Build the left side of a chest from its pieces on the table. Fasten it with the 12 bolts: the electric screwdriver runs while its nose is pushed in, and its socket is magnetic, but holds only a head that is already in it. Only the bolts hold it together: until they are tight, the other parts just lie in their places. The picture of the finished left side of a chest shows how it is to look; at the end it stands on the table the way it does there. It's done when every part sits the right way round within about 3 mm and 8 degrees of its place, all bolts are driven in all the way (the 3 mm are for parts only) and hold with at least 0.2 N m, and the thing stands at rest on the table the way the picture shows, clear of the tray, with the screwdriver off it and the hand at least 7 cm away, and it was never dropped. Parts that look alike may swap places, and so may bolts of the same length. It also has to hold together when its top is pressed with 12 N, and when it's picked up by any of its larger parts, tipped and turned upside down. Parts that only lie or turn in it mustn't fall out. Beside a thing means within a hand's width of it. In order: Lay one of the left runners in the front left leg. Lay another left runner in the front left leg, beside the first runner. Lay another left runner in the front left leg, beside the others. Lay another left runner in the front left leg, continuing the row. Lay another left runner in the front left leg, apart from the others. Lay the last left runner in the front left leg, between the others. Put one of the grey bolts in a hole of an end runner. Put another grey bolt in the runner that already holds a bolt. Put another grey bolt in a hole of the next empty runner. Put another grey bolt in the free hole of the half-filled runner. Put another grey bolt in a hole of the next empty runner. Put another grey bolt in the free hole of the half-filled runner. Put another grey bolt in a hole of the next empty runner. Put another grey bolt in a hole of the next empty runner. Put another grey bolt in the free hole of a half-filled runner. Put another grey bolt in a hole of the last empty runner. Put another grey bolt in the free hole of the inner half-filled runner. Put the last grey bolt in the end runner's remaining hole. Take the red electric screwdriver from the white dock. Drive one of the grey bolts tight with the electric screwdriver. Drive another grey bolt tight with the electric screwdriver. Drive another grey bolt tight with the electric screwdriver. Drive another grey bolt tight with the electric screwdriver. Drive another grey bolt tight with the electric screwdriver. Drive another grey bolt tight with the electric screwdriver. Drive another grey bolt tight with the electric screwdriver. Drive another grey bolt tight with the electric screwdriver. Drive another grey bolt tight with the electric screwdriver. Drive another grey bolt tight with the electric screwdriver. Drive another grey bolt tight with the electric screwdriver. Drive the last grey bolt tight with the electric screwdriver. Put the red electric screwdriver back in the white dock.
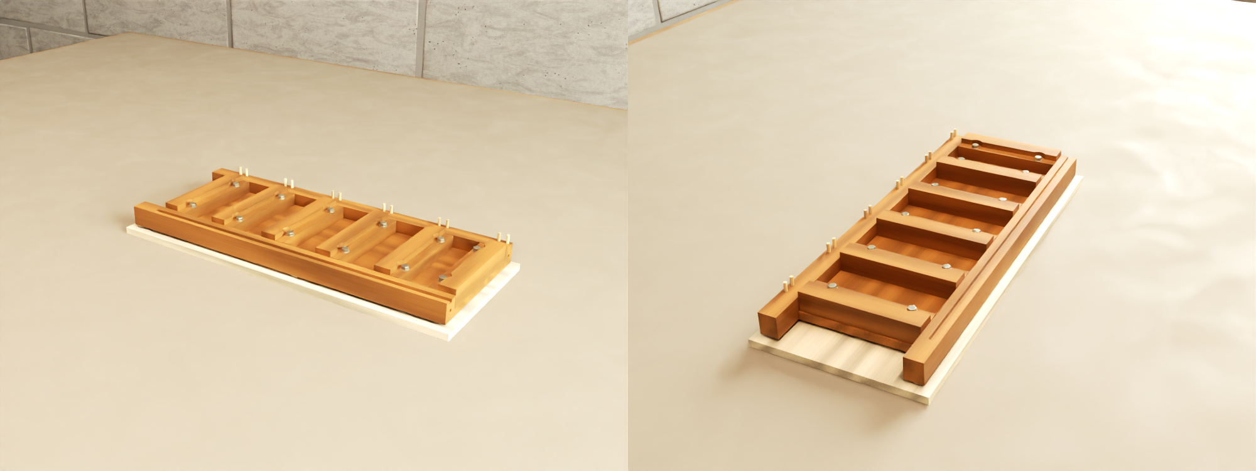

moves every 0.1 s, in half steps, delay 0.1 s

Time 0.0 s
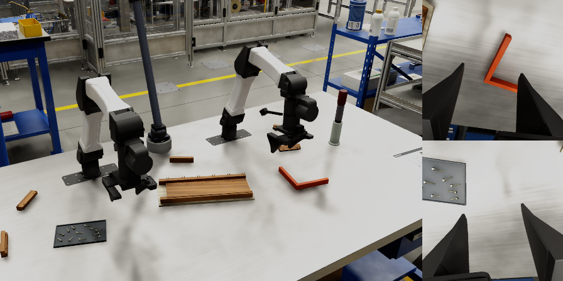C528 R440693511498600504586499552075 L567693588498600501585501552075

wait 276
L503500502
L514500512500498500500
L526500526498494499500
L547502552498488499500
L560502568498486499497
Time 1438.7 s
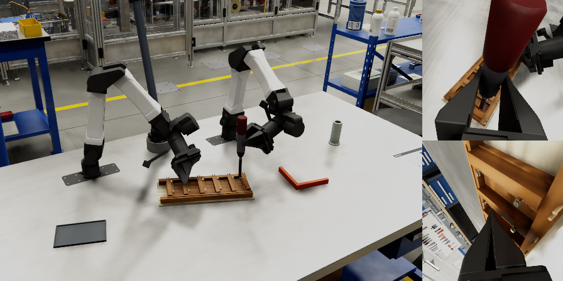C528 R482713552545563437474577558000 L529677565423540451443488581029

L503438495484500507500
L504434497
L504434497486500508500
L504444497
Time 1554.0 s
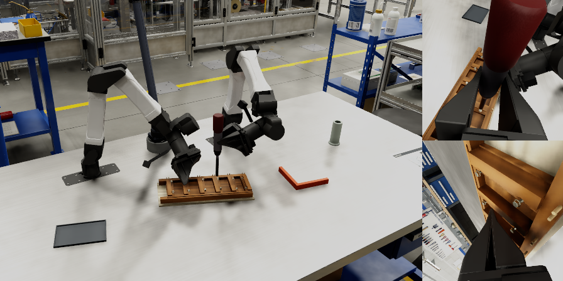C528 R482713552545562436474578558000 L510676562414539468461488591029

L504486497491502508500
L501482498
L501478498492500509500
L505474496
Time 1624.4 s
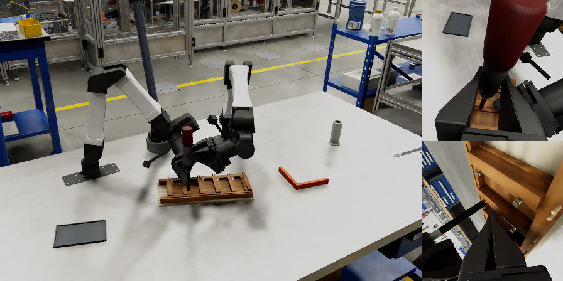C528 R482713552545562436475578557000 L485679545409540490484489598029

hold
hold
hold
hold
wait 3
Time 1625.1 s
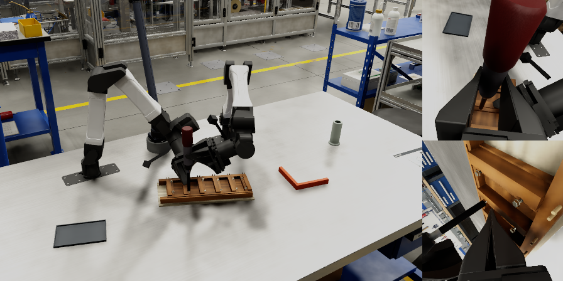C528 R482713552545562436475578557000 L485679545409540490484489598029

hold
hold
hold
hold
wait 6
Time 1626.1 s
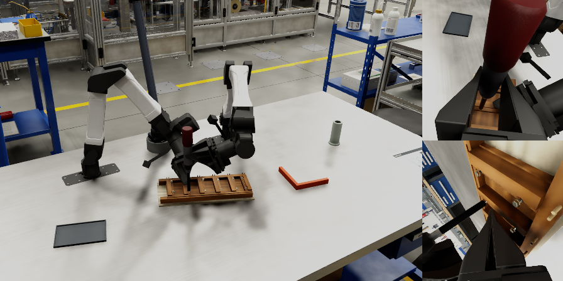C528 R482713552545562436475578557000 L485679545409540490484489598029

hold
hold
hold
hold
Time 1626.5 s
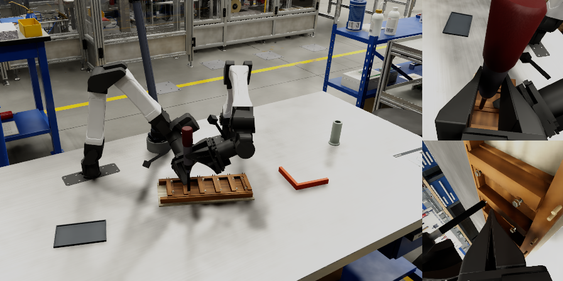C528 R482713552545562436475578557000 L485679545409540490484489598029

hold
hold
hold
hold
hold
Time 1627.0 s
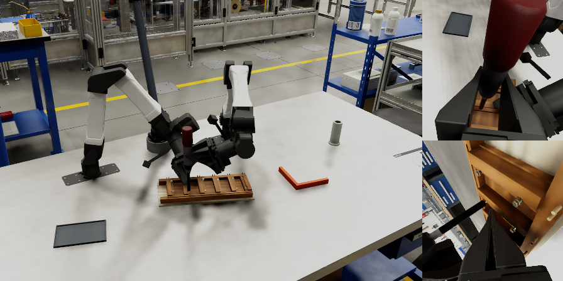C528 R482713552545562436475578557000 L485679545409540490484489598029

L490482501
L498488499495502504500
L504498497496502503500
L504508497499502502500
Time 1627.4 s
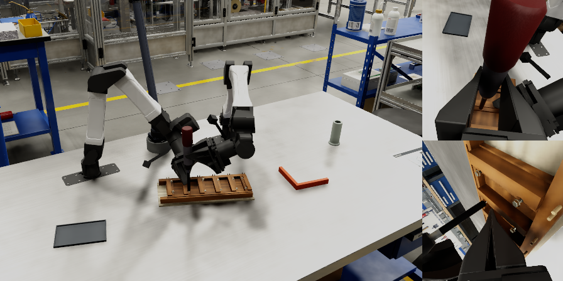C528 R482713552545562436475578557000 L486679544409541490484490598029

L506522497501502498500
L508540498504502493500
L510560499507500488500
L512576500509500484500
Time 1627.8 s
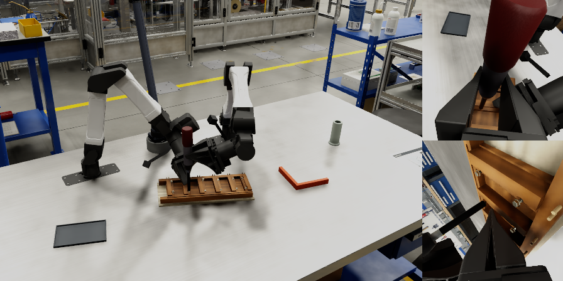C528 R482713552545562436475578557000 L486679544409541491486490598029

L514592503512500479500
L514604503514500476500
L515614506516500472500
L517622507518500469500
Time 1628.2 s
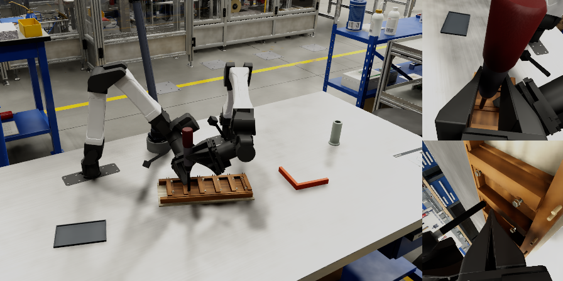C528 R482713552545562436475578558000 L486680544409541491485490598029

L518626508
L518628508
L516628509519502467500
hold
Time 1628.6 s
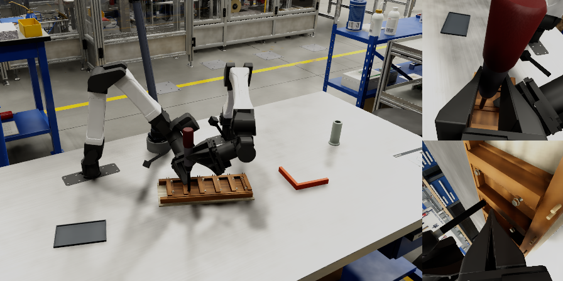C528 R482713552545562436475578558000 L486680545409541491486490598029

R500500500500500500514 L500500500500500500500
R499500497500500500505
R494514506506498506497
R490524510509496508504
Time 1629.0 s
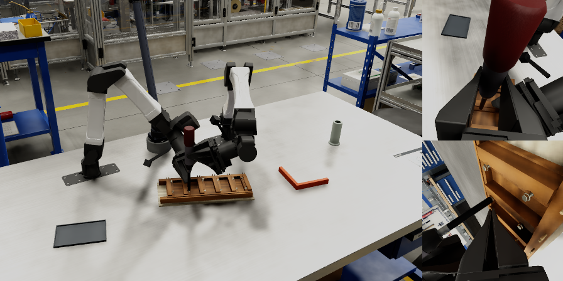C528 R483711551545559433477580555000 L486678544408538491486489598029

hold
hold
hold
hold
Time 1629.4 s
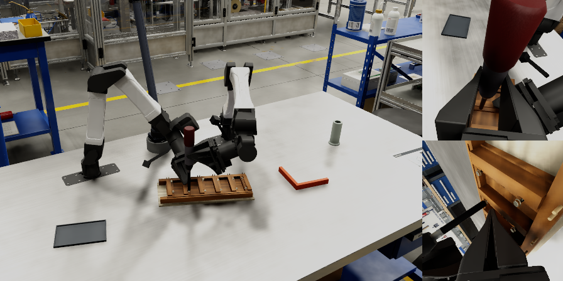C528 R482712552545561435475579556000 L486678544408538491486489598029

hold
hold
hold
hold
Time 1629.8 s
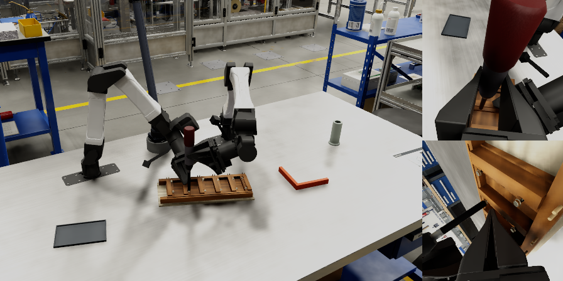C528 R482712552545561435475579556000 L486678544408538491486489598029

hold
hold
hold
hold
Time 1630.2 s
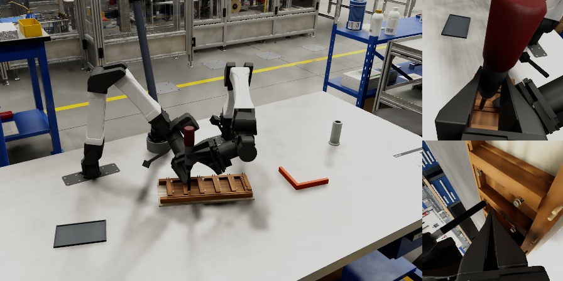C528 R482712552545561435475579556000 L486678544408538491486489598029

hold
hold
hold
hold
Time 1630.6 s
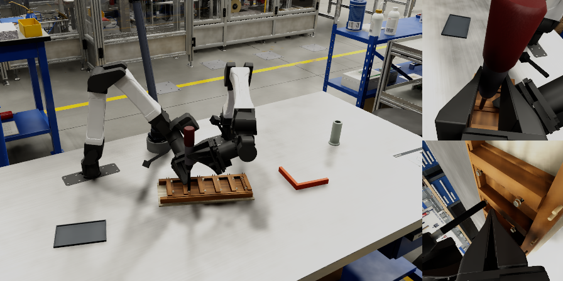C528 R482712552545561435475579556000 L486678544408538491486489598029

hold
hold
hold
hold
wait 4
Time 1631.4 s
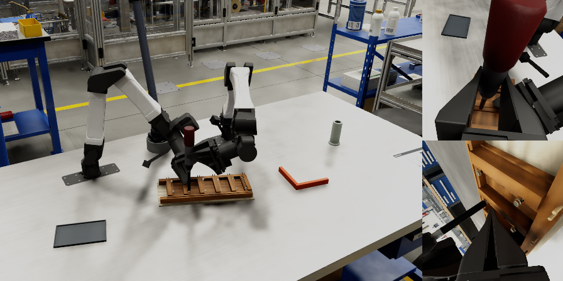C528 R482712552545561435475579556000 L486678544408538491486489598029

hold
hold
hold
hold
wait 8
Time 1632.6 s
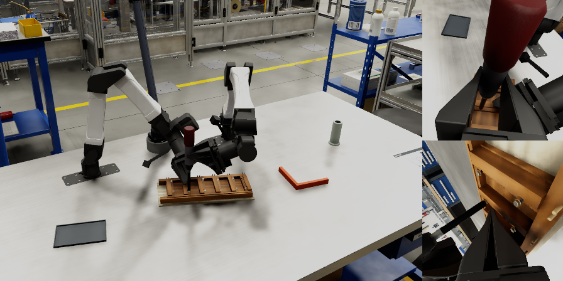C528 R482712552545561435475579556000 L486678544408538491486489598029

hold
hold
hold
hold
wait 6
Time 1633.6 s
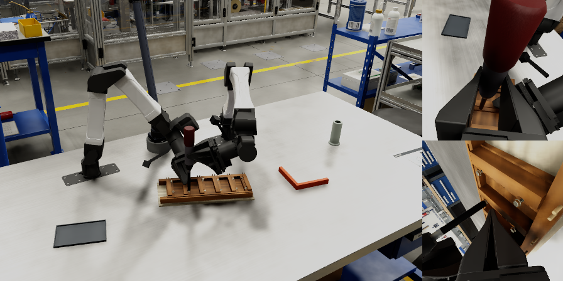C528 R482712552545561435475579556000 L486678544408538491486489598029

hold
hold
hold
hold
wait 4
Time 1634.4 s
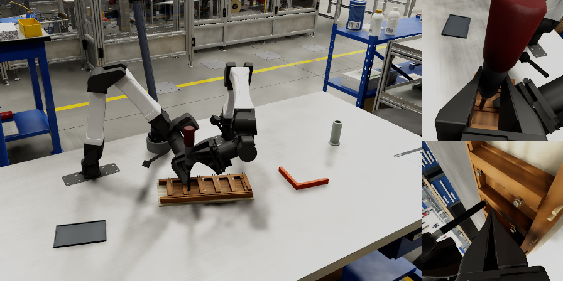C528 R482712552545561435475579556000 L486678544408538491486489598029

hold
hold
hold
hold
hold
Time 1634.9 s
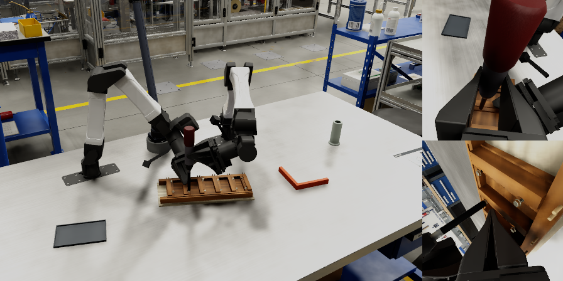C528 R482712552545561435475579556000 L486678544408538491486489598029

hold
hold
hold
hold
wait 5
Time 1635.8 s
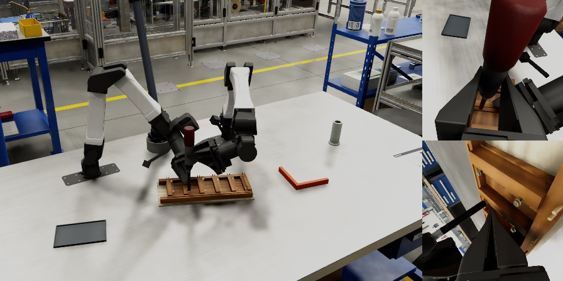C528 R482712552545561435475579556000 L486678544408538491486489598029

hold
hold
hold
hold
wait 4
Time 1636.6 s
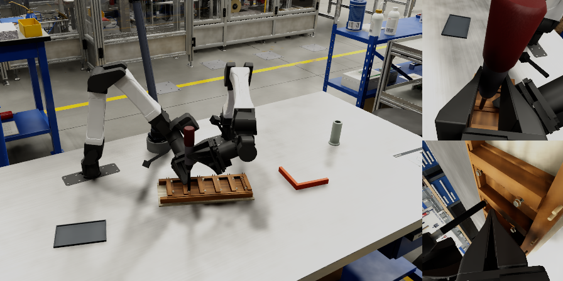C528 R482712552545561435475579556000 L486678544408538491486489598029

hold
hold
hold
hold
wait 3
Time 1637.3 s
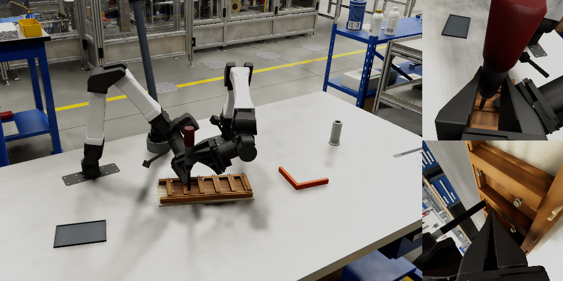C528 R482712552545561435475579556000 L486678544408538491486489598029

hold
hold
hold
hold
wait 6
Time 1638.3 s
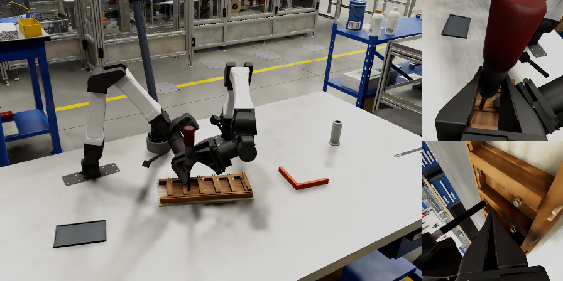C528 R482712552545561435475579556000 L486678544408538491486489598029

hold
hold
hold
hold
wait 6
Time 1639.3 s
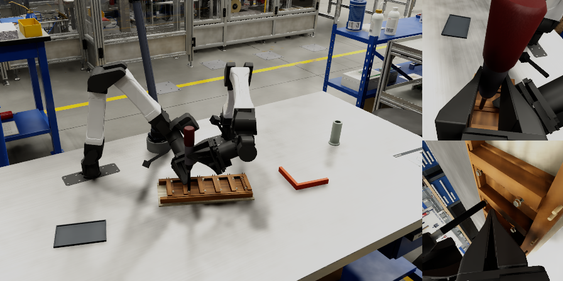C528 R482712552545561435475579556000 L486678544408538491486489598029

hold
hold
hold
hold
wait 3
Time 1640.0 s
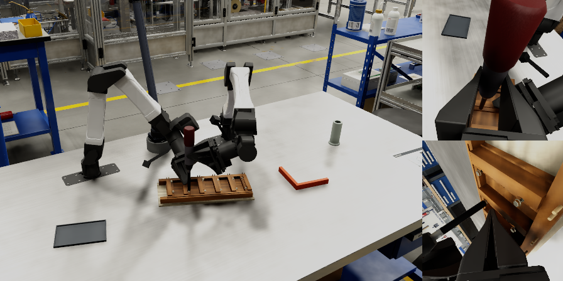C528 R482712552545561435475579556000 L486678545408538491486489598029

hold
hold
hold
hold
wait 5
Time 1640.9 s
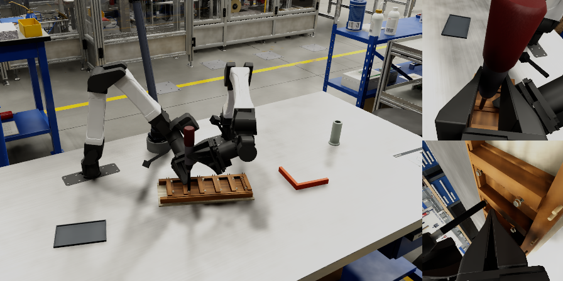C528 R482712552545561435475579556000 L486678545408538491486489598029

hold
hold
hold
hold
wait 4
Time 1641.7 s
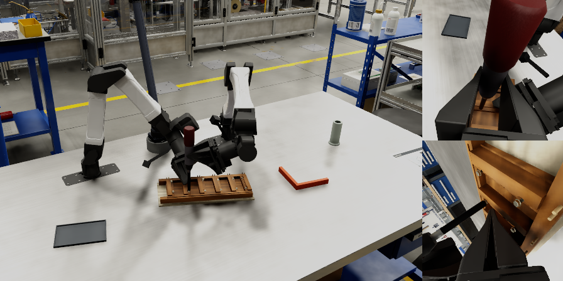C528 R482712552545561435475579556000 L486678545408538491486489598029

hold
hold
hold
hold
hold
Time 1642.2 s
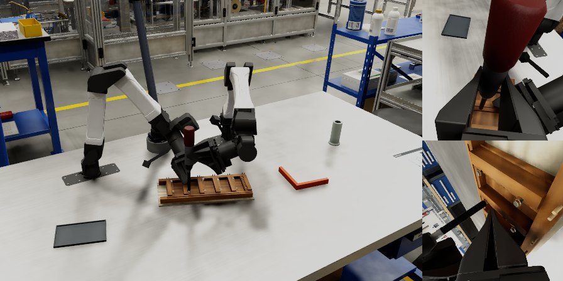C528 R482712552545561435475579556000 L486678545408538491486489598029

hold
hold
hold
hold
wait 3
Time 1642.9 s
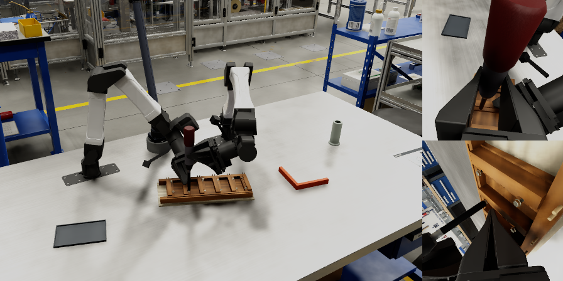C528 R482712552545561435475579556000 L486678545408538491486489598029

hold
hold
hold
hold
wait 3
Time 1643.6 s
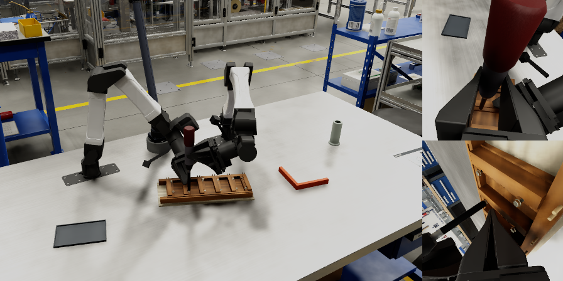C528 R482712552545561435475579556000 L486678545408538491486489598029

hold
hold
hold
hold
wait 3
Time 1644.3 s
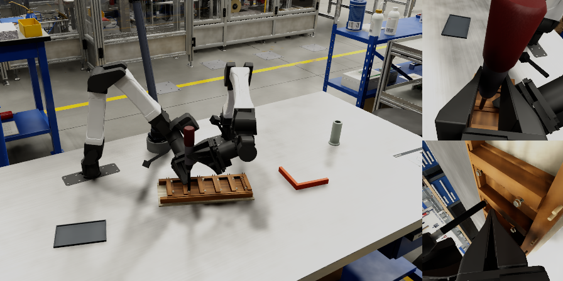C528 R482712552545561435475579556000 L486678545408538491486489598029

hold
hold
hold
hold
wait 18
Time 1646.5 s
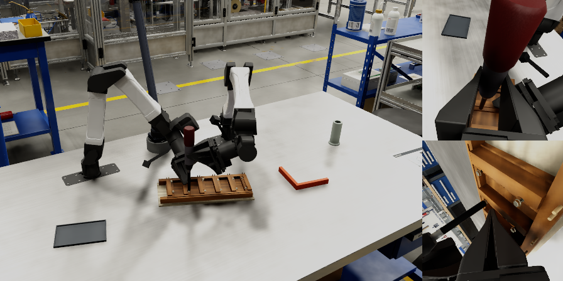C528 R482712552545561435475579556000 L486678545408538491486489598029

hold
hold
hold
hold
hold
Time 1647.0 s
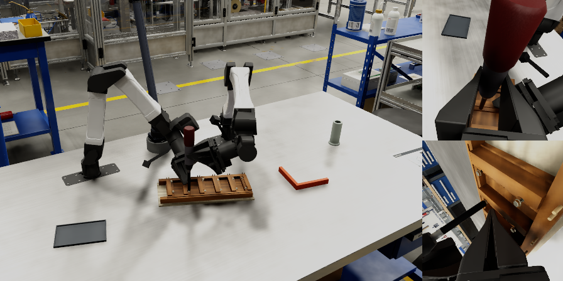C528 R482712552545561435475579556000 L486678545408538491486489598029

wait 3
R501504503
R501502503
R502494505504500500500
R503484504506500501500
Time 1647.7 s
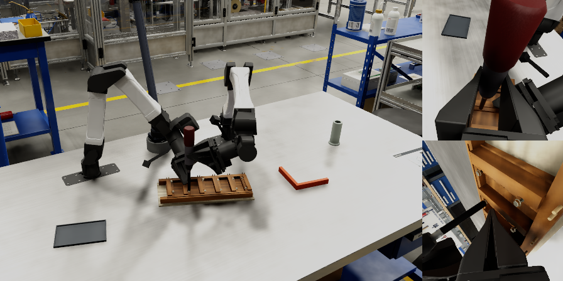C528 R482712552545561435475579557000 L486678545408538491486489598029

R510474506509498500500
R523466513507494499500
R540472518505490498500
R558486523503488499500
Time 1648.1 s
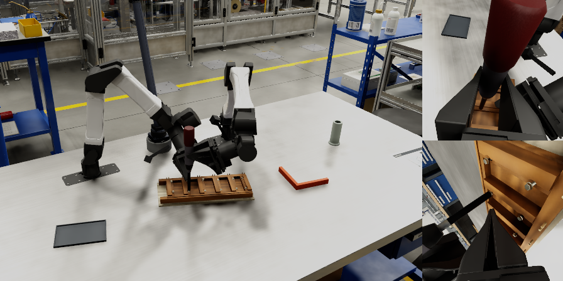C528 R486707554546564439472576559000 L486678545408538491486489598029

R563498526503486499500
R551506524500488500500
R532504516
R518502508501496498500
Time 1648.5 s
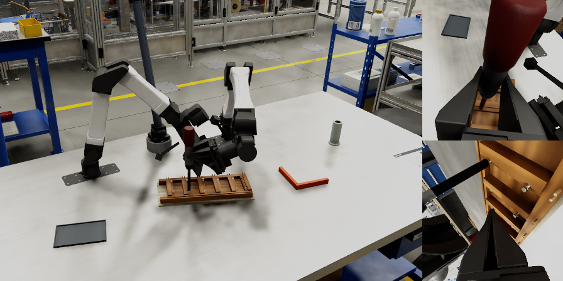C528 R495707558551564442469576557000 L486678545408538491486489598029

R510500503501498498500
hold
hold
hold
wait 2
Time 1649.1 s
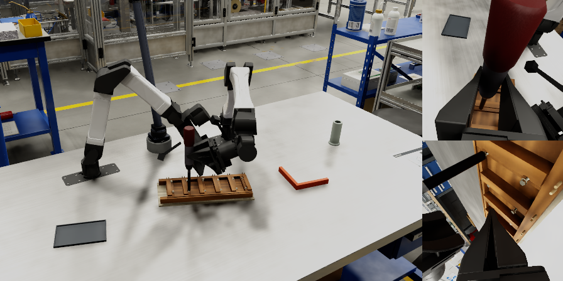C528 R496707558551564443469576557000 L486678545408538491486489598029

hold
hold
hold
hold
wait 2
